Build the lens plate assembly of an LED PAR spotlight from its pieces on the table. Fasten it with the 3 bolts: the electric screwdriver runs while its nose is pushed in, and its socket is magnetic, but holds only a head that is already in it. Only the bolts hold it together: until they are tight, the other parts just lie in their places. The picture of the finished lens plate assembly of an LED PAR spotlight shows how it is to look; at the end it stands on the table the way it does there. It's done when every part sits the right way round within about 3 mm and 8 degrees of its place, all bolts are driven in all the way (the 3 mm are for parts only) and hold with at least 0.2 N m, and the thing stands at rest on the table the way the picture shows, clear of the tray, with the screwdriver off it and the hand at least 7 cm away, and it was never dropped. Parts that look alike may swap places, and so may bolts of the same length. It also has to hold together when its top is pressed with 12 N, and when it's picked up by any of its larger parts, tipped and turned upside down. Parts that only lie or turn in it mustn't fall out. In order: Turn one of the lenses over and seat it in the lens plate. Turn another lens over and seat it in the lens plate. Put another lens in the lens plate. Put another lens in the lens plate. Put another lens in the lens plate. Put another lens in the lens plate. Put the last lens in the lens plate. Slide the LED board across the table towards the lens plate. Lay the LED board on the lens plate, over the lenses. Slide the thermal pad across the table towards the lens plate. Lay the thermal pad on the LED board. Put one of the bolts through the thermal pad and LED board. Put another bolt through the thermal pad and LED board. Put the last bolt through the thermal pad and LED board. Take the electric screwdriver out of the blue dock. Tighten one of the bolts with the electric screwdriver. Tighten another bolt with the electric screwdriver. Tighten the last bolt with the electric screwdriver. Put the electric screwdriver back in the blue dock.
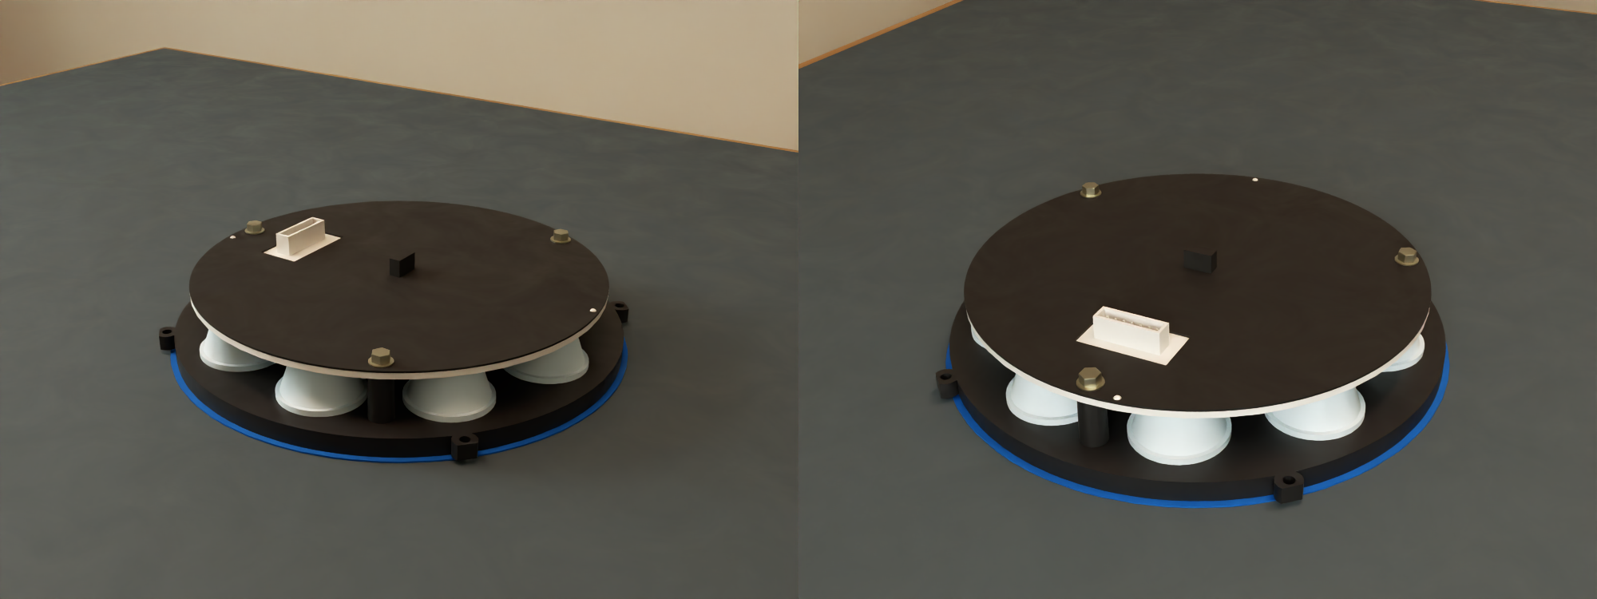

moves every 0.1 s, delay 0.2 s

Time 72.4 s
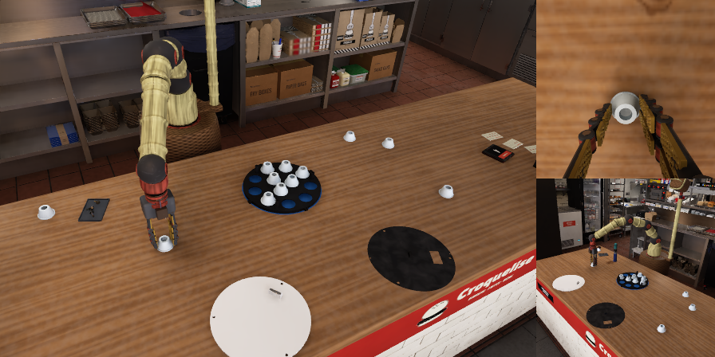C538 R427739476500600500588500547044e417626572

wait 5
R501495501
R501491502
R503485505
R507482511
R516482519
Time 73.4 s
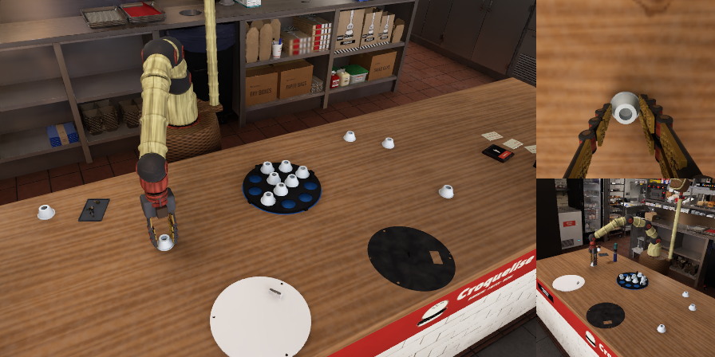C538 R427736477500600500588500547044e417624573

R524484525
R530487531
R533490536
R534491540
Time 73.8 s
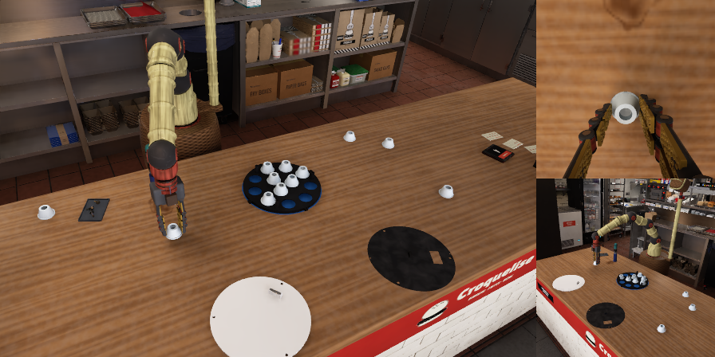C538 R437730486500600499588501547044e422616581

R535491541
R537492541
R537492540
R537491537
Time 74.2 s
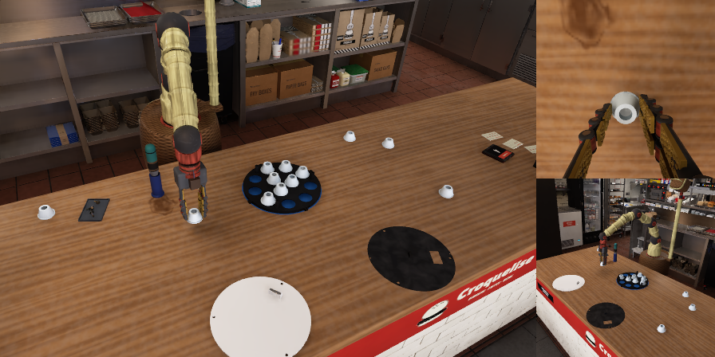C538 R452728502499600499588501547044e428607592

R536491536
R537493537
R537495538
R536497538
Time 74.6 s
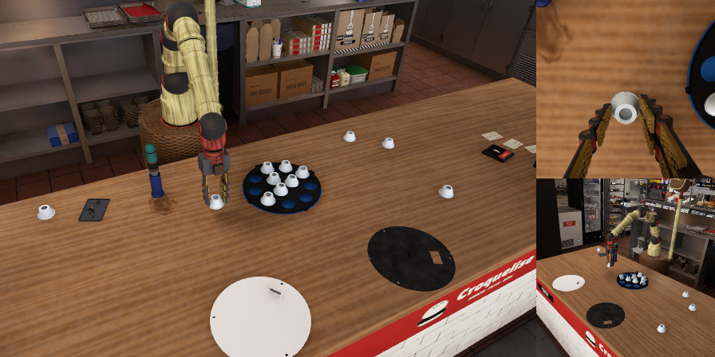C538 R469725517499600499588501547044e434602602

R534497539
R533498541
R531499540
R529501535
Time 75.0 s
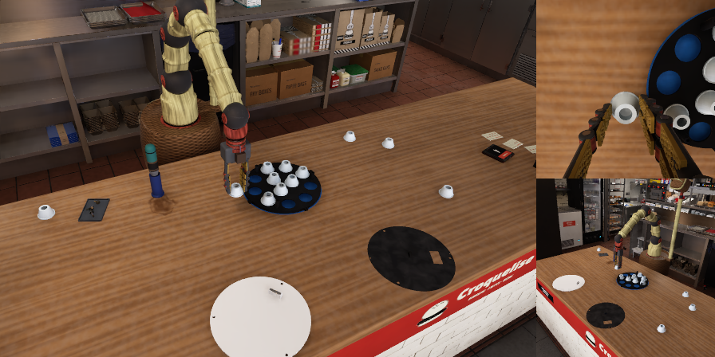C538 R485725533499600499588501547044e439599610

R525504527
R517508519
R510510513
R504509507
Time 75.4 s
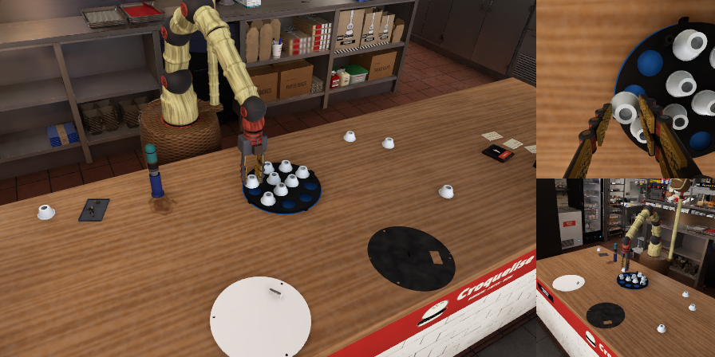C538 R496727545499600500588501547044e444598615

R501506502
R499502500500500499500
hold
R498498500
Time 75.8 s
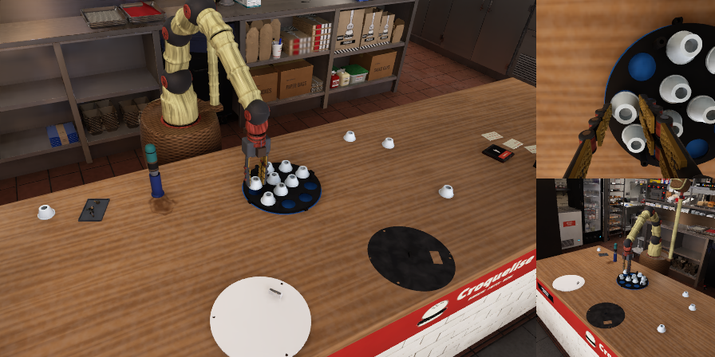C538 R498730546500600500588500547044e445599614

hold
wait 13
R499499500
R499502501502500501500
R498506502504500502500
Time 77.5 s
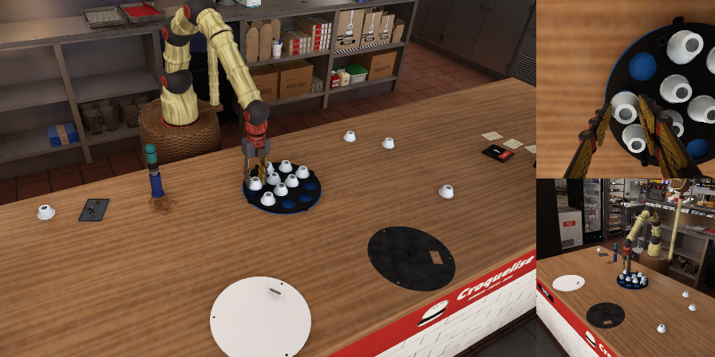C538 R497730546500600500588500547044e445599614

R498509502504500502500
R499509501503500501500
R499506501
R499503500501500500500
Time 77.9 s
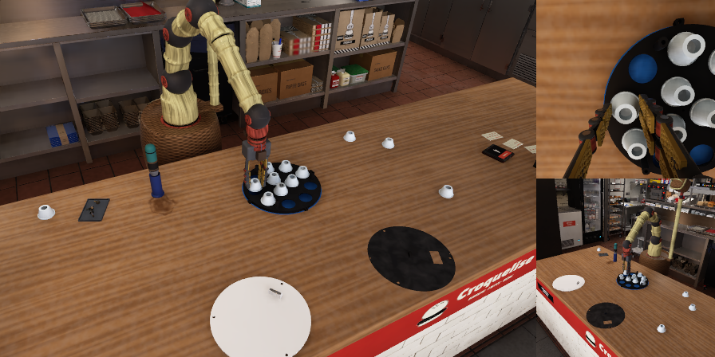C538 R497734547498600505588500547044e448602611

R499501499
R500500497
R500500496499500499500
R500499497498500499500
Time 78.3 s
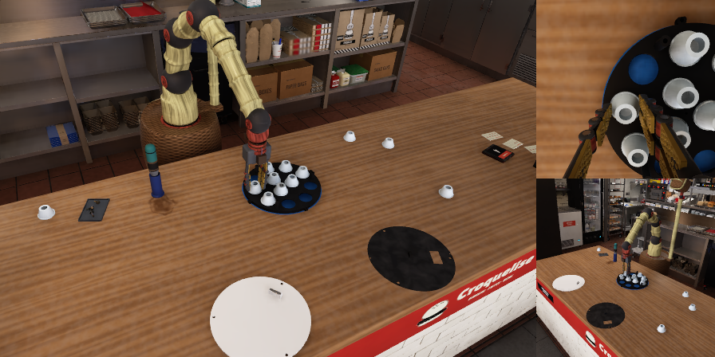C538 R497736546497600506588499547044e448604609

R500499499498500499500
R500499499498500499500
R500499499497500498500
R500500500497500498500
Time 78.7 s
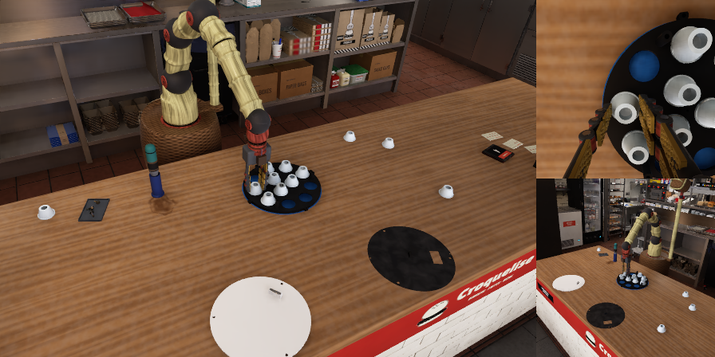C538 R498736546498600505588499547044e448603610

R500500500497500498500
R499500500
R499501500
hold
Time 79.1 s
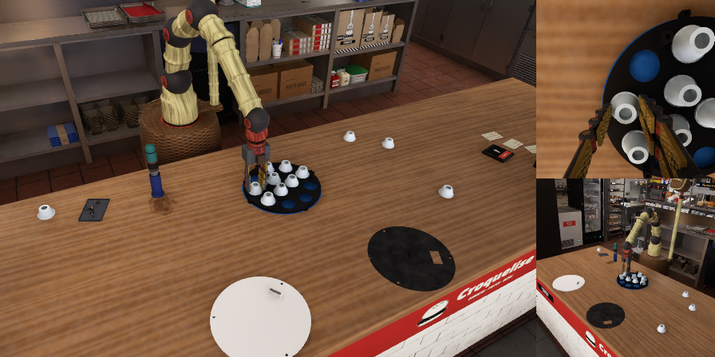C538 R498736546500600501588500547044e447602611

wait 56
R499501500499500499514
R499501500499500499513
hold
hold
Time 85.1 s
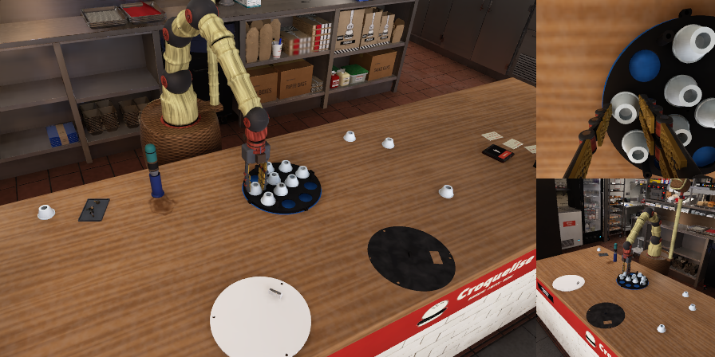C538 R498736546500600500588500547044e447602612

hold
hold
hold
hold
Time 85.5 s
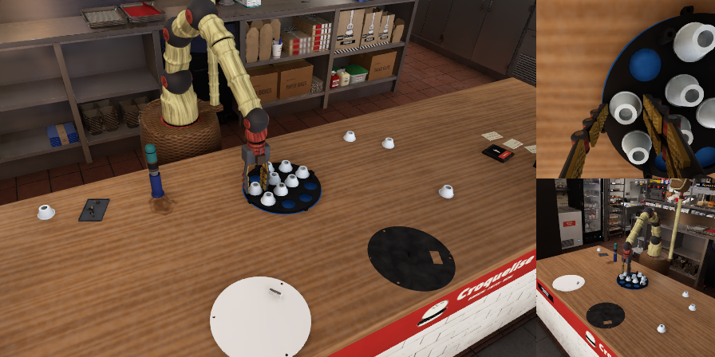C538 R498737546500600500588500547057e447602612

R499496501
R499493501
R499487500
R497481500
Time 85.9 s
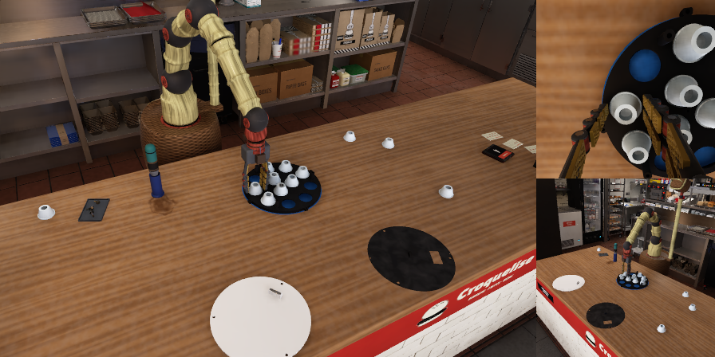C538 R498736546501600500588500547057e447602612

R494473500500501500511
R489465499
R484458496501501500500
R479453494501501500500
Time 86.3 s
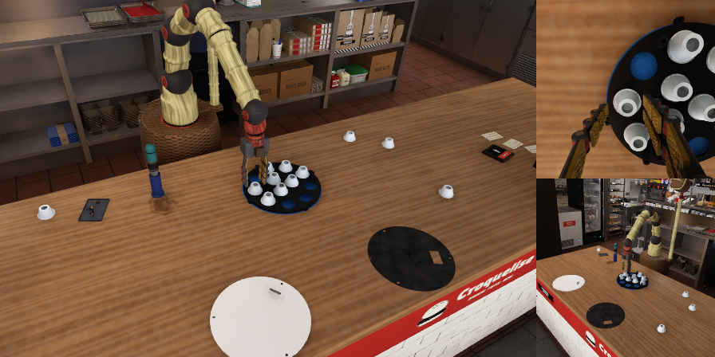C538 R495726546501600500589500546057e443597616

R475453494500502500500
R473454494500503501500
R469457494500503501500
R466461492500503501500
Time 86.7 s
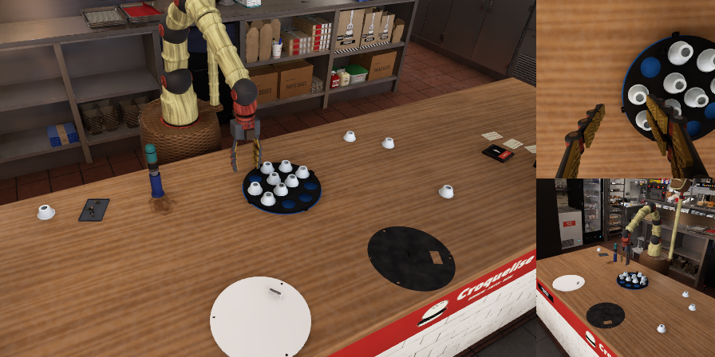C538 R486707544501600500590499544068e434590623

R461464492500503501500
R458466492501503501500
R456468491501504500500
R454473489500504501500
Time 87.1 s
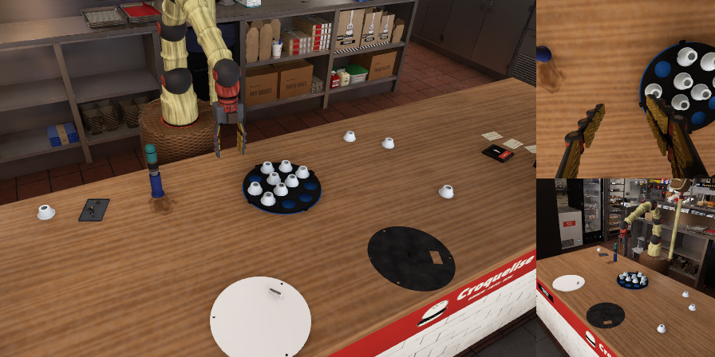C538 R471691541501600500592499540068e425585629

R452476487500504501500
R450479487500504501500
R450481487500504501500
R450485487500504501500
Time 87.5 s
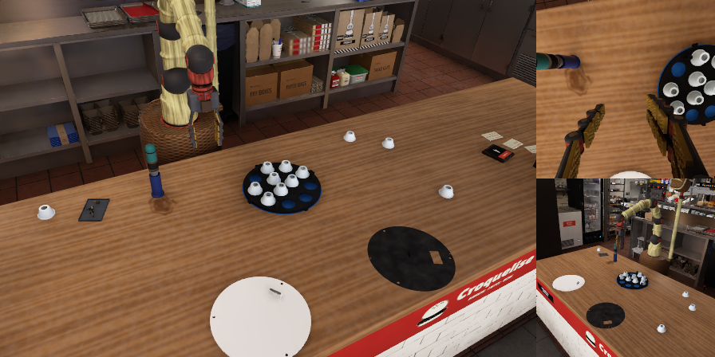C538 R451681536501600500594499535068e418582632

R451486488500505501500
R452487489500505501500
R451489490500504501500
R450492489500504501500
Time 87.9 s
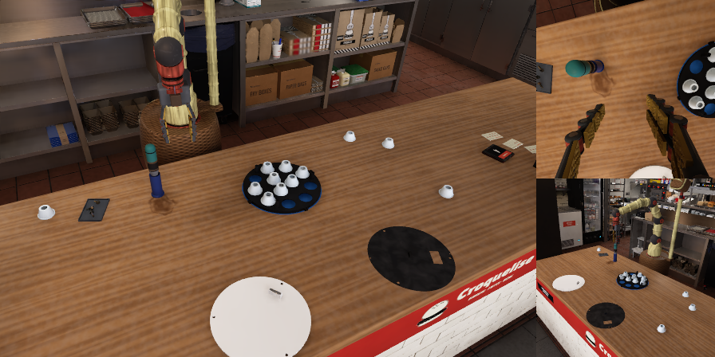C538 R431675532502600500596498528068e413581633

R449495487500504502500
R449497486500504502500
R448499487500504501500
R447503488499505501500
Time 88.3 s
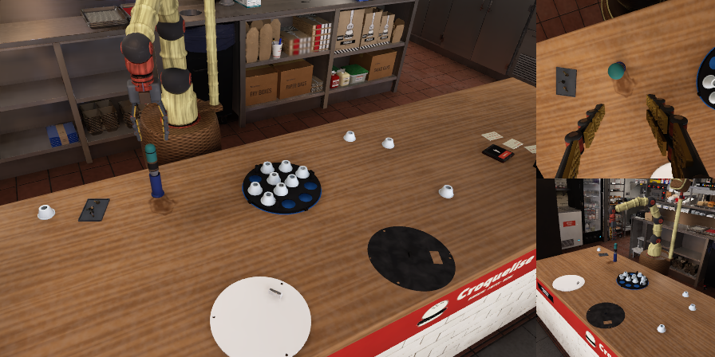C538 R409673527501600500597499523068e408582630

R447506489499505501500
R450507490500504501500
R452508491500504501500
R454511490499504501500
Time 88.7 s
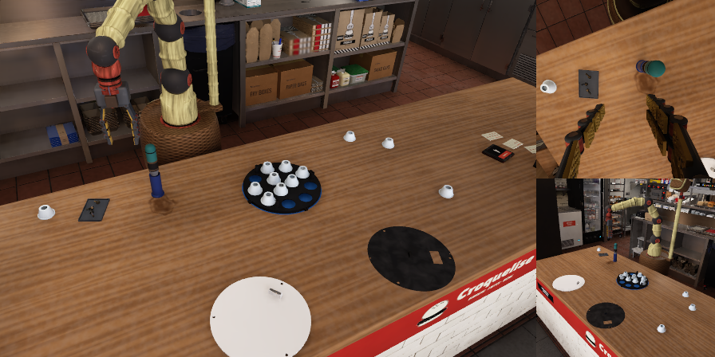C538 R387675523502600500599498517068e402584624

R454513491499504501500
R454514491500504502500
R454515491500504502500
R455517491499504501500
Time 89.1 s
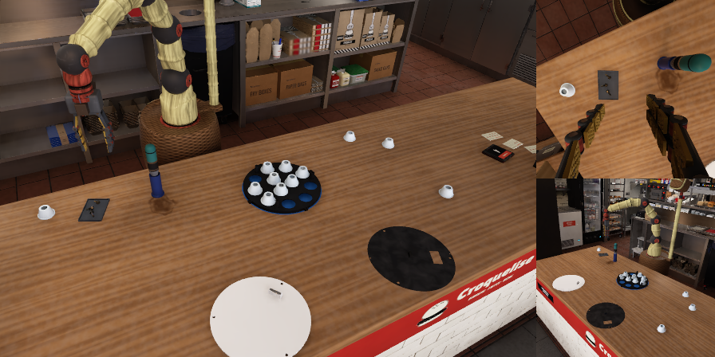C538 R367681519501600500599499511068e395587617

R456521491499504501500
R457524488499504501500
R459529488500504501500
R460533490500503501500
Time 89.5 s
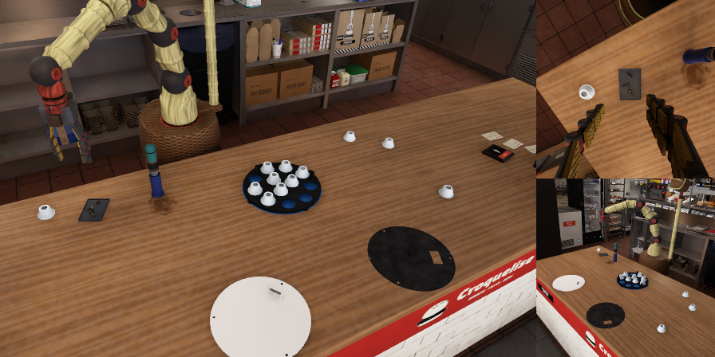C538 R348690515501600500600499505068e386593609

R462536493499503501500
R465538493499503501500
R470540493499503501500
R474542493499502501500
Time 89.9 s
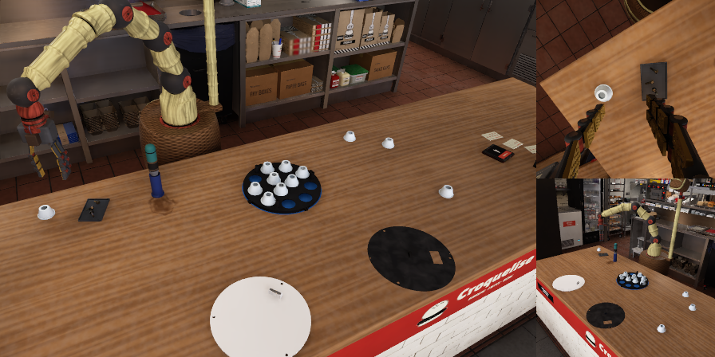C538 R331706512501600500600499500068e376602600

R479541495499502501500
R482538497
R486531498499501501500
R491520498
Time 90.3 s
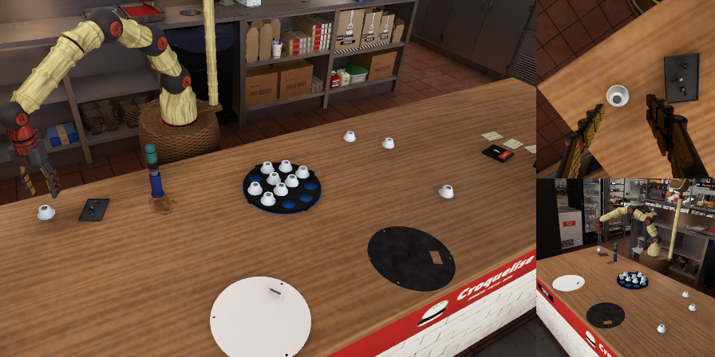C538 R321723509501600500600499497068e369612593

R495510499
R499503501
R500499502500501500500
hold
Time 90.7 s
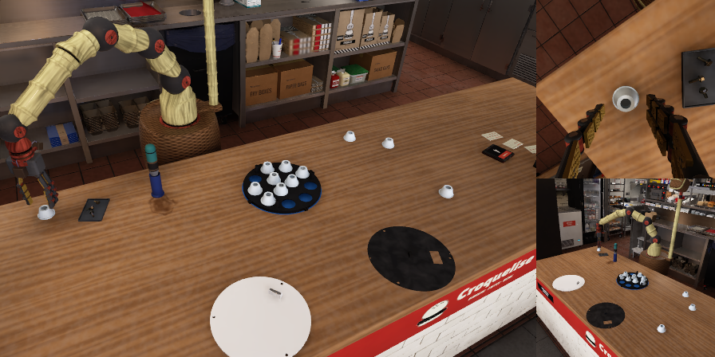C538 R318730509500600500600500497068e367615591

hold
hold
R501498501
hold
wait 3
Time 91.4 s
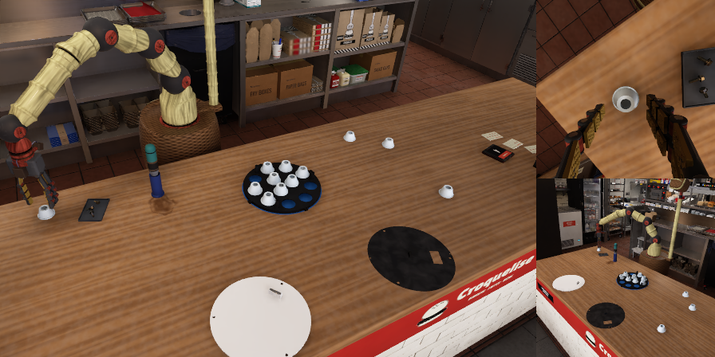C538 R318730509500600500600500496068e367615591

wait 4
R500499501
R500502501
R500505501
R501509502
R500511502
R500514502
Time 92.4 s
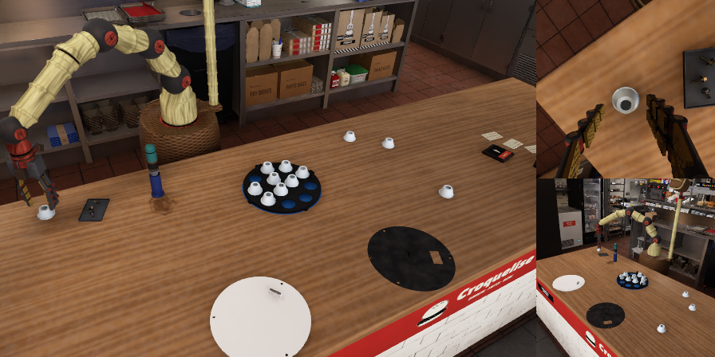C538 R318732509500600500600500496068e366617591

R500512502
R500509503
R500505502
R500502501
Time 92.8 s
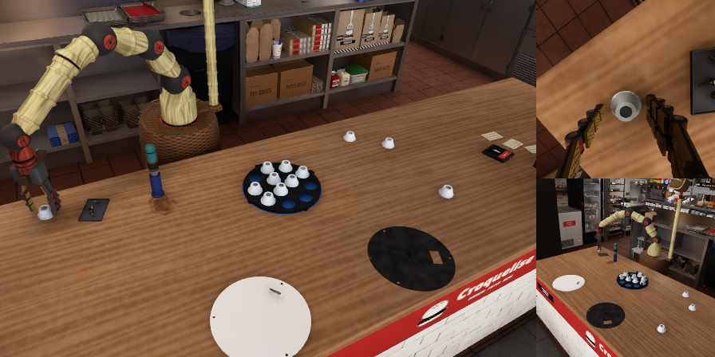C538 R318738509500600500600500496068e365619589

R501500501
hold
R500498501499500500460
R500498501499500500460
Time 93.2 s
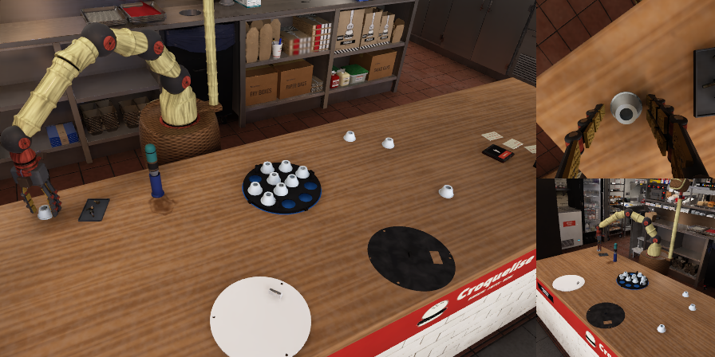C538 R318739509500600500600500496068e365619589

R500498501500500500460
hold
R501498501500500500461
hold
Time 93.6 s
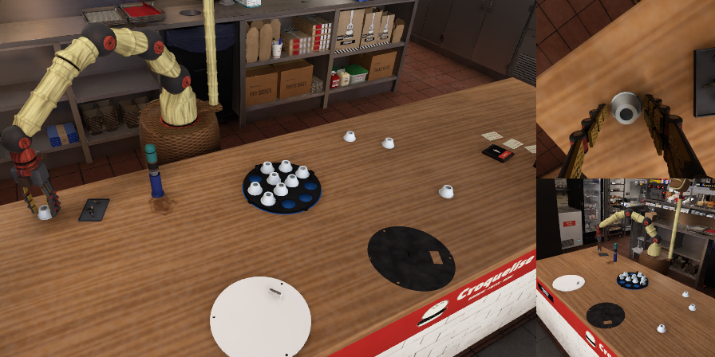C538 R318739509500600500600500496051e365619589

hold
hold
hold
hold
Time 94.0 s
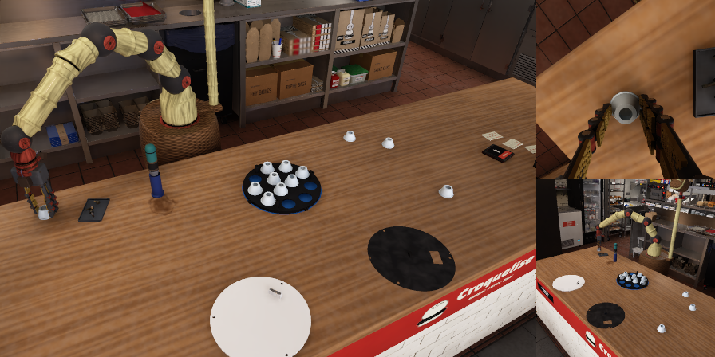C538 R318739509500600500600500496045e365619589

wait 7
R500497502
R500494502
R501488502
R504480502
R509471503
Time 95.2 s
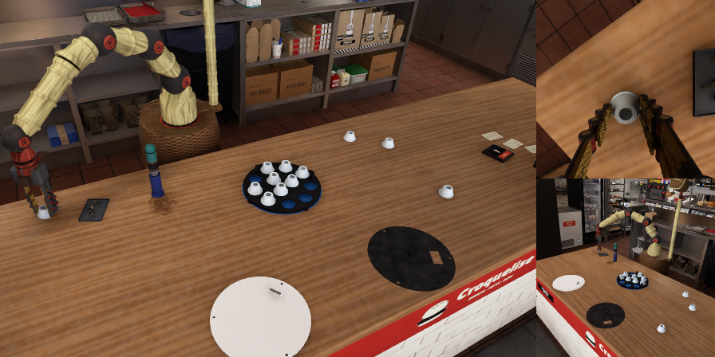C538 R318738509500600500600500496045e365618590

R514460506
R518452507
R521450507
R524452507
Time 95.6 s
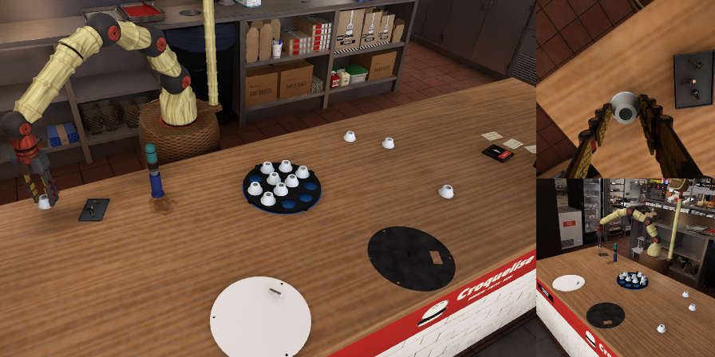C538 R323723511500600499600500496045e371609595

R528456509
R533459511
R537462513
R538465515
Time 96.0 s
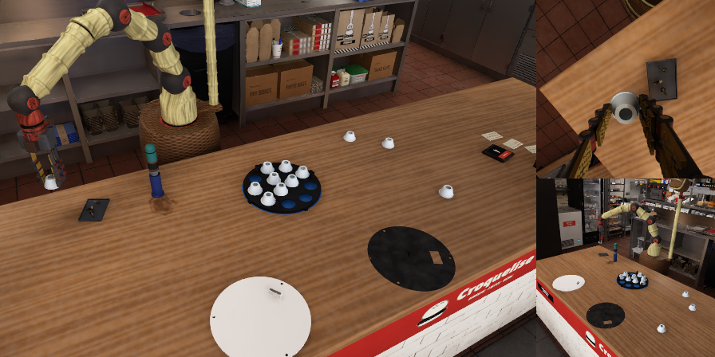C538 R335704514500600499600500496045e379599603

R539469517
R541472518
R542473518
R544475517
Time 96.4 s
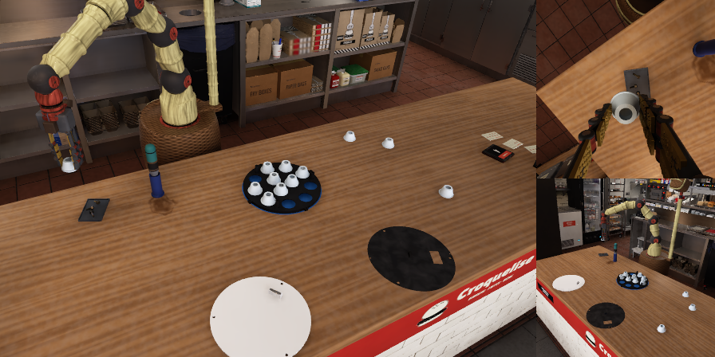C538 R352692519499600499600501496045e389591614

R547477517
R548479517
R549482517
R549484518
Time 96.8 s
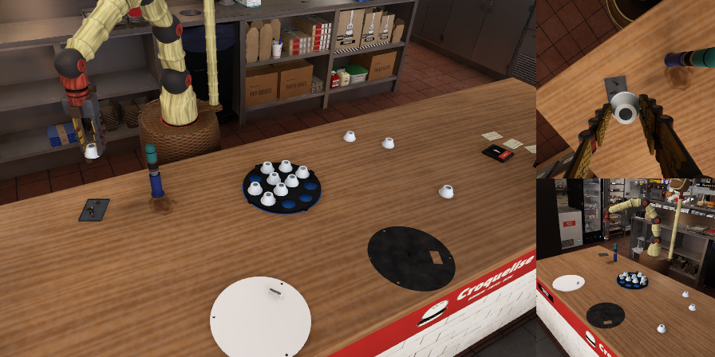C538 R371682525499600499600501496045e398585624

R548486518
R546488518
R546491519
R546494519
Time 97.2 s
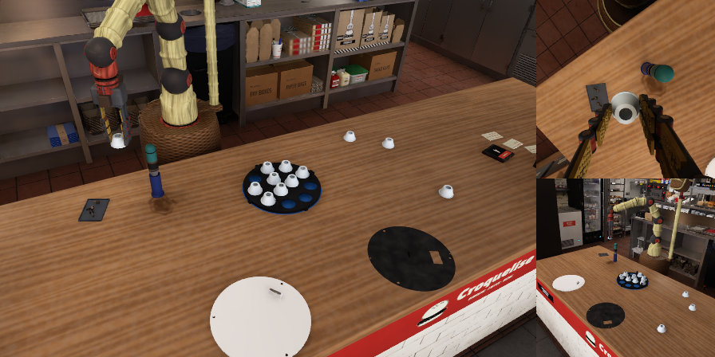C538 R391677532499600499600501496045e405581633

R547495518
R548497517
R548498517
R548500517
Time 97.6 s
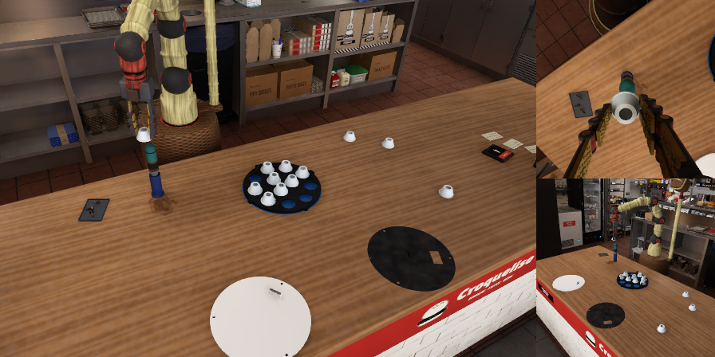C538 R411675538499600499600501496045e409579640

R547501518
R547503519
R547506519
R547508518
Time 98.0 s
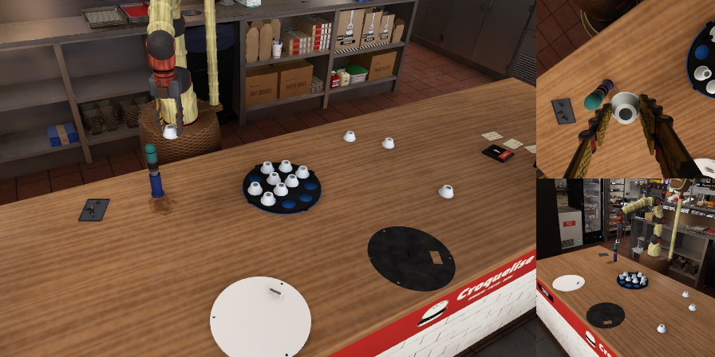C538 R431676545499600500600501496045e412579645

R547512517
R548514516
R549516516
R548517517
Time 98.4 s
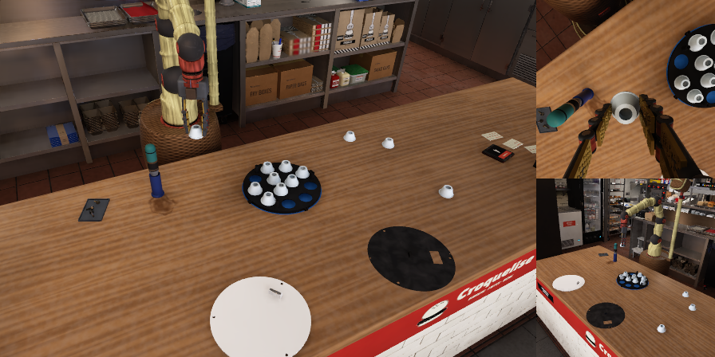C538 R452681551499600500600501496045e415579644

R545519517
R542522516
R540526516
R538530515
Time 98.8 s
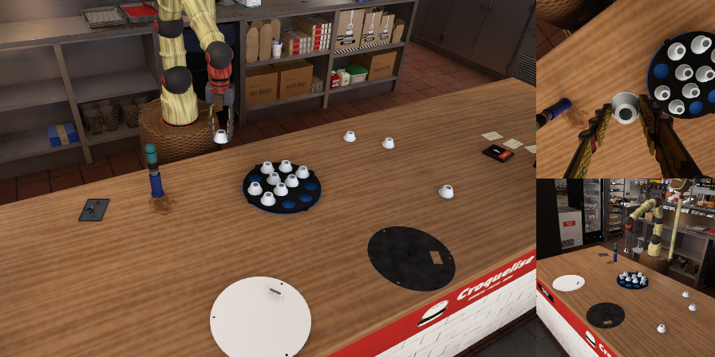C538 R471689557499600500600501496045e421581641

R535535514
R531540512
R528543509
R525543507
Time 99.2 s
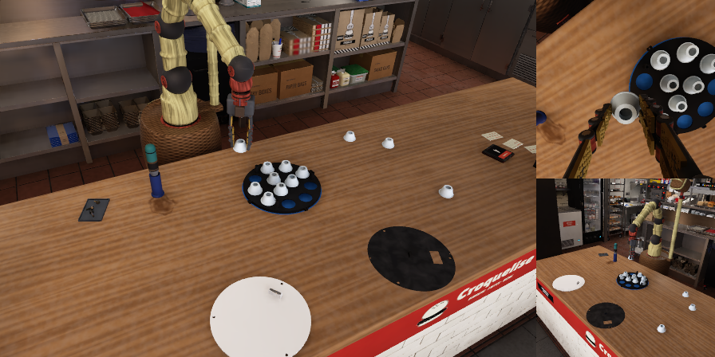C538 R487704562499600500600501496045e430585635

R521543506
R517541505
R511534503
R505525501
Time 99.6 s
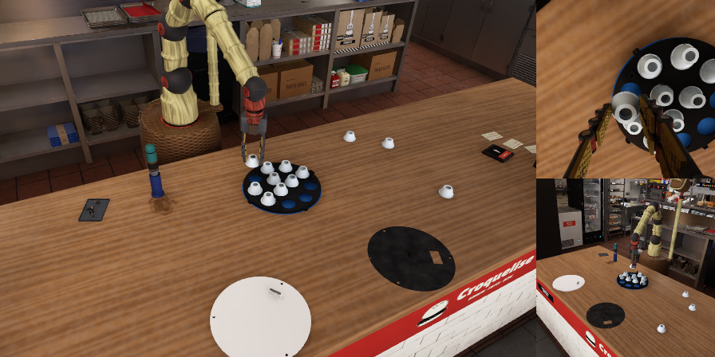C538 R496722564499600500600501496045e440591628

R501515501
R499508501
hold
hold
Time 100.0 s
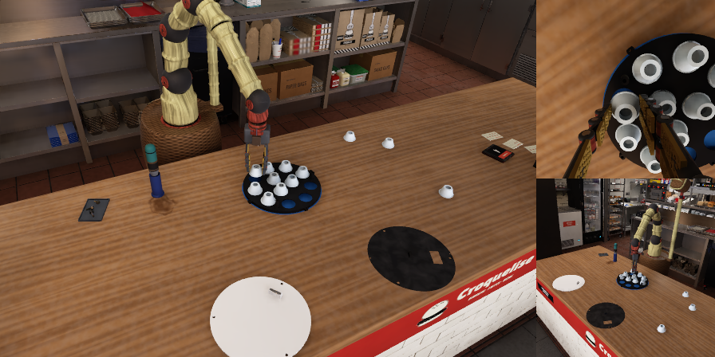C538 R498730565500600500600500496045e443594625

hold
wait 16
R499499500500500499500
R498503502502500499500
R497507503504500499500
